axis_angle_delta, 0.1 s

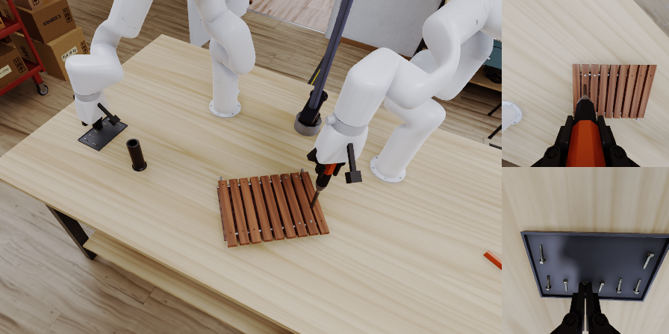R 393 -673 30, -4 -16 -99, 100 -3 -4, 2. L 398 136 272, -1 -2 -100, 59 -81 1, 31. Camera 958 134 887, -59 -21 -78, -42 90 8

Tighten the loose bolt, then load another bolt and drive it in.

right position: -0.2 0.0 -0.3; rotation: 0.13 0.98 -0.15 0.4; gripper: 0.0
left position: 1.8 1.2 0.0; rotation: 0.15 -0.19 0.97 2.1; gripper: 0.0
